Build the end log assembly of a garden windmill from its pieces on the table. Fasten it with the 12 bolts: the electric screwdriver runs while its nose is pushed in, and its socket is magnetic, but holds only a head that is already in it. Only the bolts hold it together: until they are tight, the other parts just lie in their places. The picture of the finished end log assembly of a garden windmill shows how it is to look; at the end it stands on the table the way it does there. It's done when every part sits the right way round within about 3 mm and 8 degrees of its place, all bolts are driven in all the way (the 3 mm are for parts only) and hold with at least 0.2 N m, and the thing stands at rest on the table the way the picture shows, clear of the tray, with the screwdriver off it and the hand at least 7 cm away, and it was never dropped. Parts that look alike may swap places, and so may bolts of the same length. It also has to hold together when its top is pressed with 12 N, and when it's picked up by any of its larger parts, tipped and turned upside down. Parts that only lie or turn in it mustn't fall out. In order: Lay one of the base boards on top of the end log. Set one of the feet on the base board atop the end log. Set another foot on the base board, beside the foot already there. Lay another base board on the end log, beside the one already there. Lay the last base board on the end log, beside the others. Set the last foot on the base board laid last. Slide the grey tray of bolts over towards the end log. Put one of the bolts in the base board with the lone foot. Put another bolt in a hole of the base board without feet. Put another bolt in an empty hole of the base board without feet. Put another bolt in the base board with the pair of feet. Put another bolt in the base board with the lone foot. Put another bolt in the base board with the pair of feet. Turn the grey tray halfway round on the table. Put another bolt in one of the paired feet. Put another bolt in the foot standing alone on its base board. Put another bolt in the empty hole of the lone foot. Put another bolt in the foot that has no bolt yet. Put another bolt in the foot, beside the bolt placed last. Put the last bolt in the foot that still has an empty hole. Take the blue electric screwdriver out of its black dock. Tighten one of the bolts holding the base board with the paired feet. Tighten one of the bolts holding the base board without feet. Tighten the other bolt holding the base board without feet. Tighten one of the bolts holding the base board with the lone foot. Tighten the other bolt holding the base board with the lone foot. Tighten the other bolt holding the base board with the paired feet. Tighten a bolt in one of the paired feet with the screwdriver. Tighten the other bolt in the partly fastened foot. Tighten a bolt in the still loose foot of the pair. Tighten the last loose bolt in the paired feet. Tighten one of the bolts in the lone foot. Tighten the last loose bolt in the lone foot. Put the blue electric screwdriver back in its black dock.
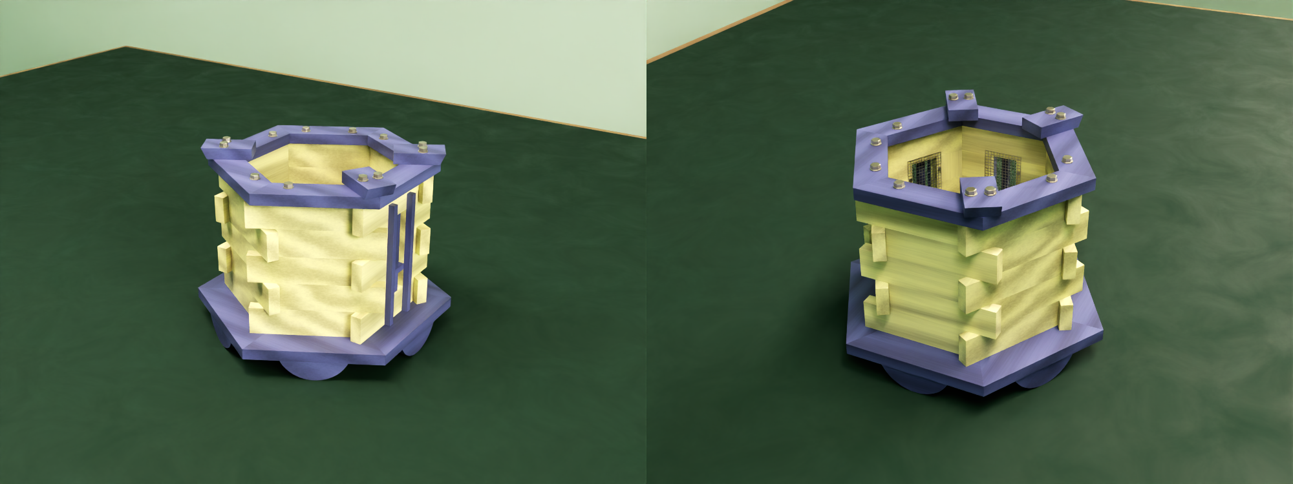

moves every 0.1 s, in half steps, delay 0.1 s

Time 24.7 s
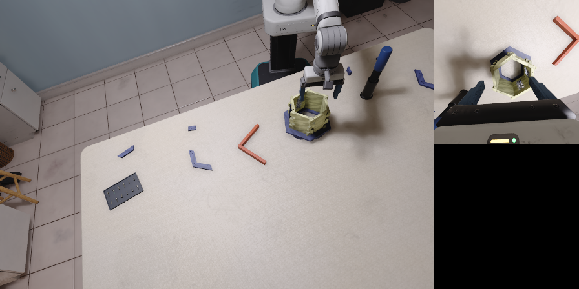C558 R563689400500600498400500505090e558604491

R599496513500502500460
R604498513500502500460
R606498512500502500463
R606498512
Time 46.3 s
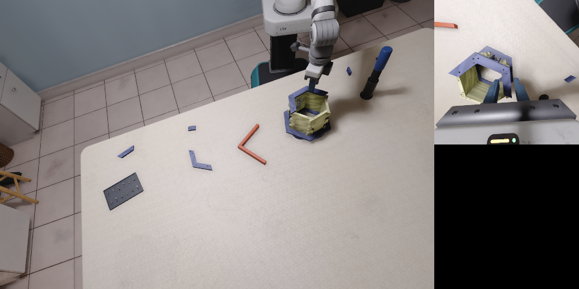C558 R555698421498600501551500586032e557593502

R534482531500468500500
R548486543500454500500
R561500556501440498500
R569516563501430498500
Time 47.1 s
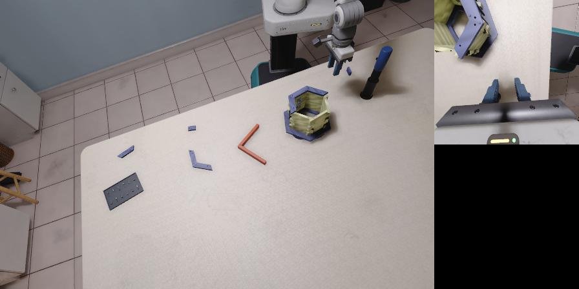C558 R583704443498600499464500593035e568585514

R570554561501422498500
R568554560501424498500
R564552555501430498500
R556550549501438498500
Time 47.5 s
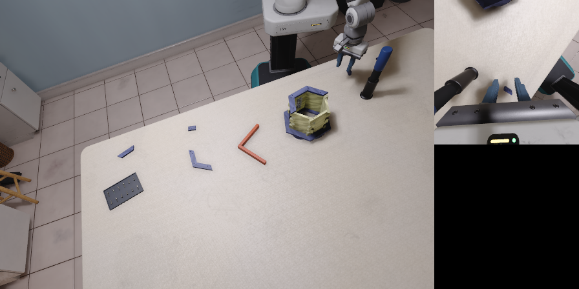C558 R599716456499600498420500560035e576586514

R545542539501450498500
R532534530501464498500
R519522516500480500500
R509514509500492500500
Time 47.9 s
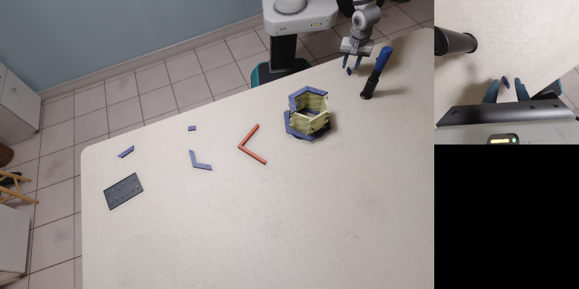C558 R607723462499600498406500535035e582589513

hold
hold
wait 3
R500500500
hold
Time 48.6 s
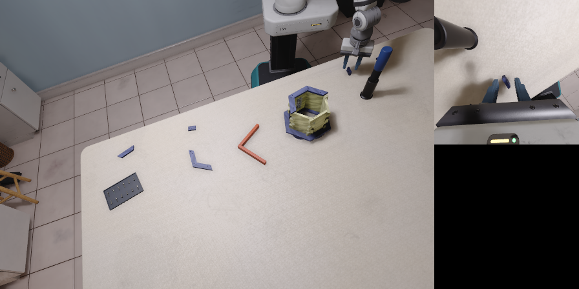C558 R607724463500600498406500535035e582589512

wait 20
R500498500500502500516
R500496500496506503500
R502494501495512506500
R504490502492522512500
R504486502486534518500
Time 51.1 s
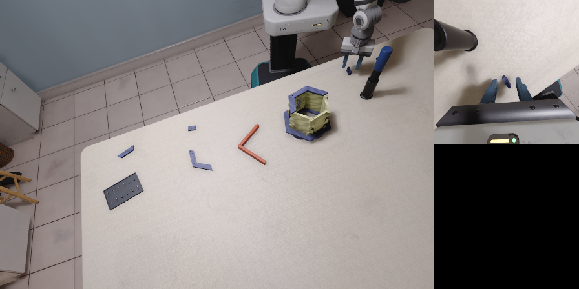C558 R607723463496600496409498541048e583588514

R505484503482544522500
R506484505480552526500
R506490505476556528500
R505498507475558530500
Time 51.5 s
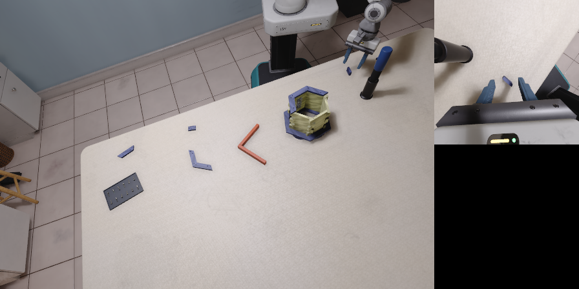C558 R607720463477596488429492570051e590589518

R505506507475560530500
R505514507475560530500
R505522507479554527500
R504524506482544522500
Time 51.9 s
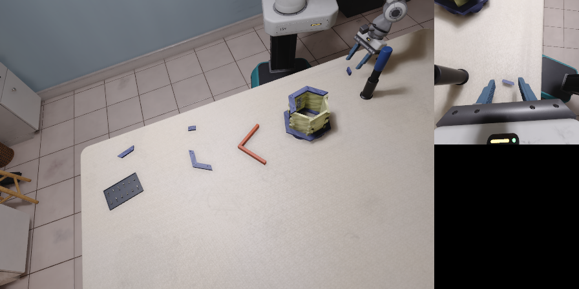C558 R608722465450586487467495594051e602597514

R502520505486534518500
R502514505490524511500
R501510503495514506500
R501506503
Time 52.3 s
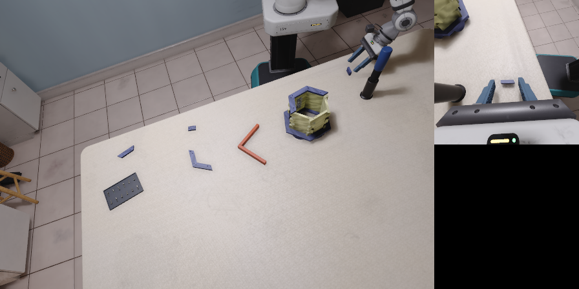C558 R608725466439579493490501599051e607604511

hold
R499502502500500500500
hold
hold
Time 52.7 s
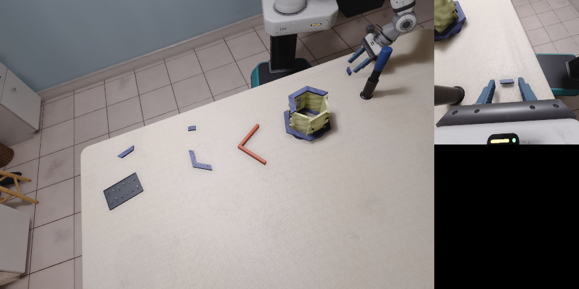C558 R608726466438578493491501600051e608604511

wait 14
R500502500
R500508500
R497516501
R497522501
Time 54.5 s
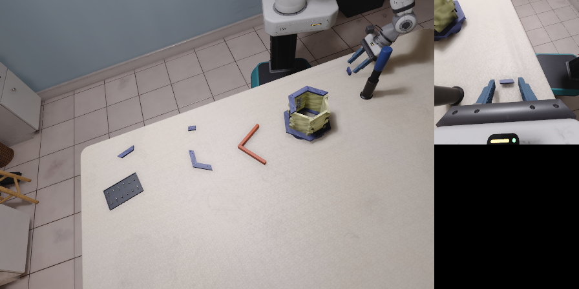C558 R608727466438578493491501600051e608605510

R497522501
R498518499500498500500
R498512499
hold
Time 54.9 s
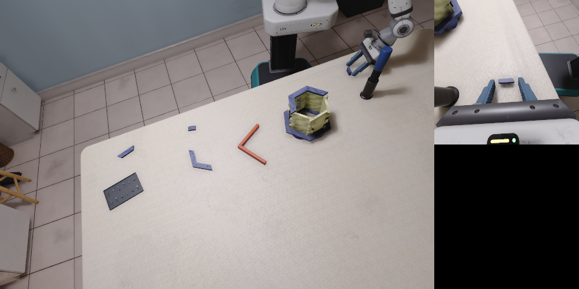C558 R607732466438578493490501600051e610608509

hold
R500500500500500500477
hold
hold
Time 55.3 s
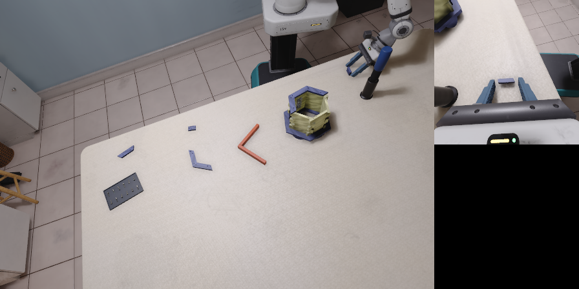C558 R607732466438578493490501599041e610608509

hold
hold
hold
R500500500500500500492
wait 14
R500498500
R499496502
R499490502
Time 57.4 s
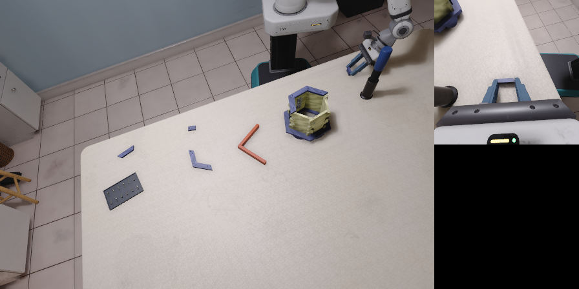C558 R607732466438578493490501599035e610608509

R498484499
R496476495500500496500
R486470488500502487500
R474462480500502478500
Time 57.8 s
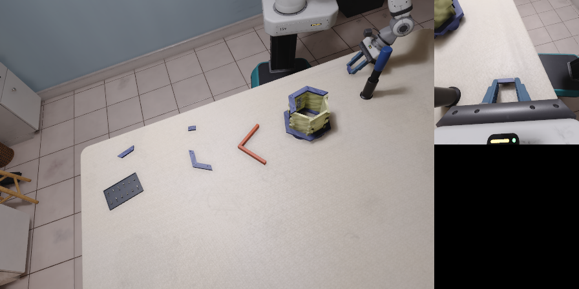C558 R607728466440580493490501600035e606603510

R464460470502502470500
R454458463502502461500
R445454454501504454500
R440450451502504449500
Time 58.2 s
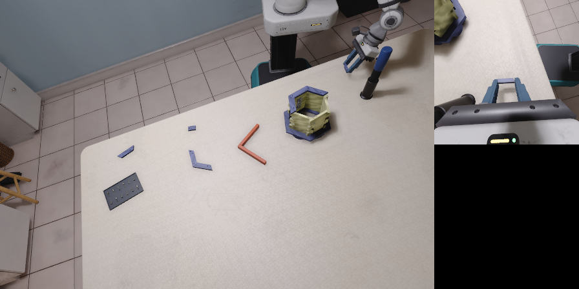C558 R598720459462592495492502600035e587591512

R441450449502504447500
R441450449502504447500
R440448446502502447500
R439448448502502447500
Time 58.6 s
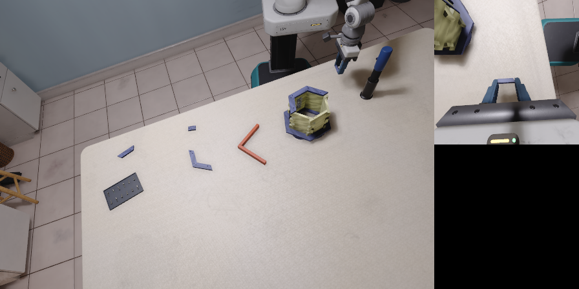C558 R584709448500600497497503600035e567584515

R439450448502502447500
R437452447502502445500
R435458446502504445500
R435468444502504447500
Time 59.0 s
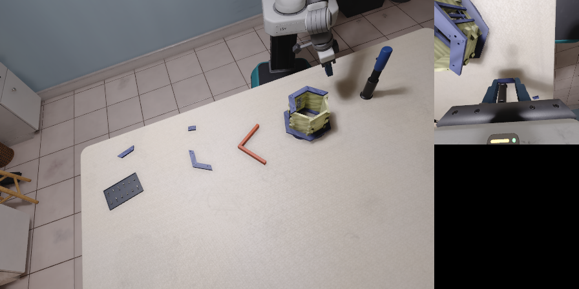C558 R570699437539592498500502600035e550587510

R434480446502502449500
R436490449502502452500
R446500456503502459500
R460508468502502470500
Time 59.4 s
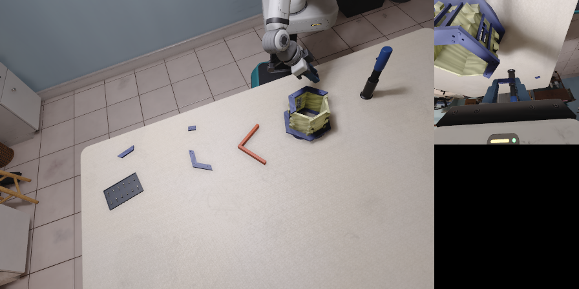C558 R556695425569573498502500600035e535598498

R474514480501502480500
R486514488499500488500
R496512495500500496500
R500508500
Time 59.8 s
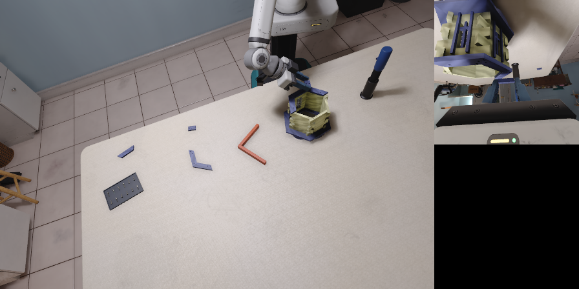C558 R551698421578563498503500600035e530605494

hold
hold
hold
R502500501
hold
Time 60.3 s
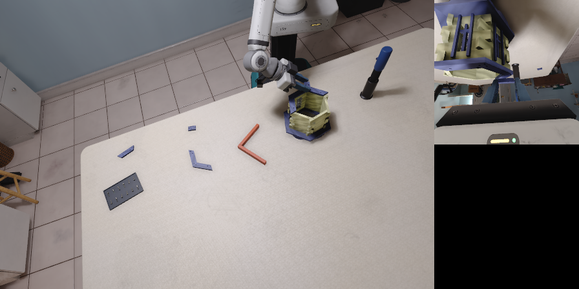C558 R551699421578563498503499600035e530605494

R500500500
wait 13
R500502500
R502504501
R502506501
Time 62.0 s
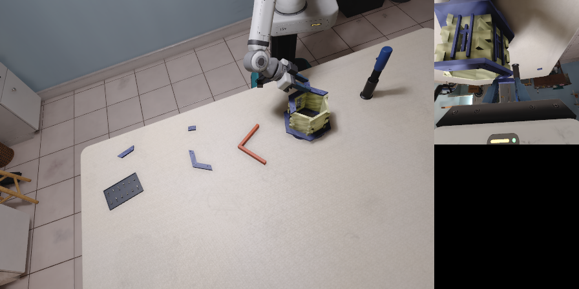C558 R551699421578563498503499600035e530605494

R501506503
R499506502
R500504500
R500504500
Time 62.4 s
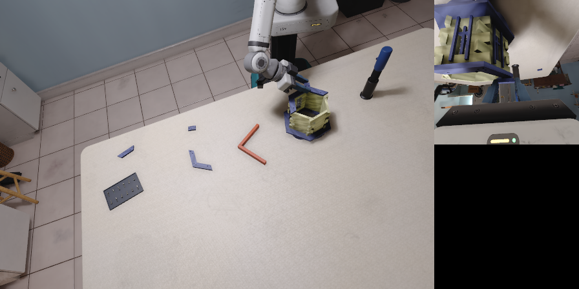C558 R551701421578563498503499600035e530606493

R500504500
hold
hold
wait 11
R500500500501498498500
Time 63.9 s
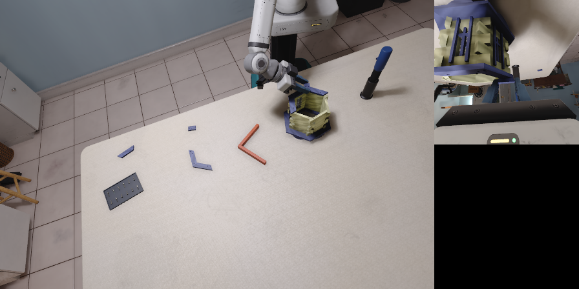C558 R551701421578563498503499600035e530606493

R500500500501498498515
R500500500500500500512
hold
hold
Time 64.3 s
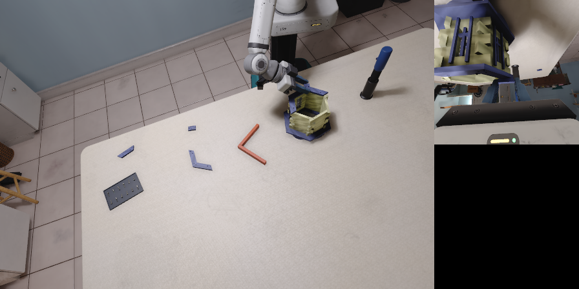C558 R551701421578563499502499600043e530606493

hold
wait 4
R499498502
R500494500
R500488500
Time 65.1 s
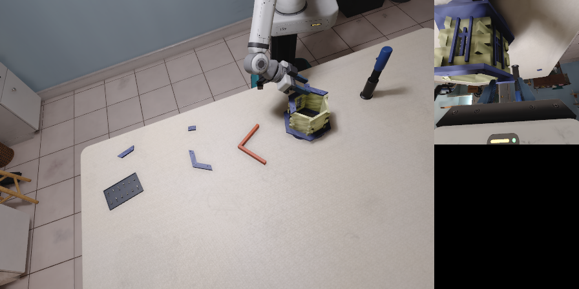C558 R551701421578563499502499600047e530606493

R500484500
R500484500
R500486500
R500492500
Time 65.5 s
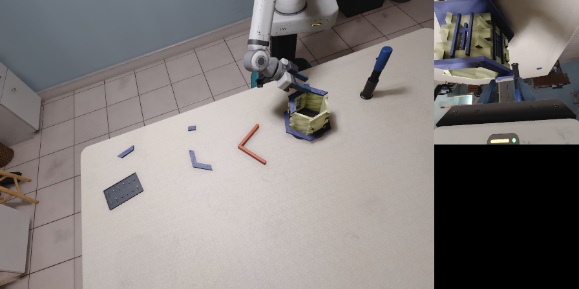C558 R551698421578563499502499600047e530605494

hold
hold
hold
hold
hold
hold
hold
hold
R500498500
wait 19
R500496500
R502492501
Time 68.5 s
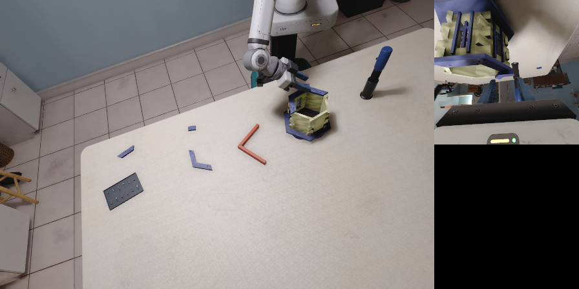C558 R551697421578563499502499600047e530604494

R508486506497496501500
R516482513496492503488
R532480521493486505500
R548480529489478508500
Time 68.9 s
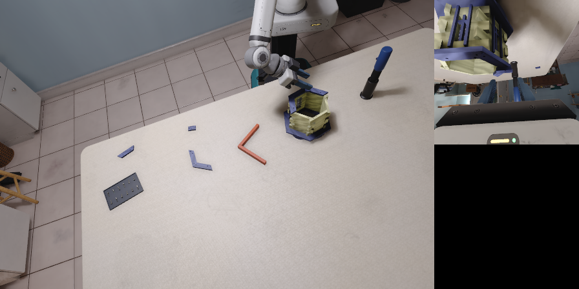C558 R554694423577564500498501600041e533601496

R565484540486470511500
R578488549482464513500
R586492556481460515500
R588494557481458515500
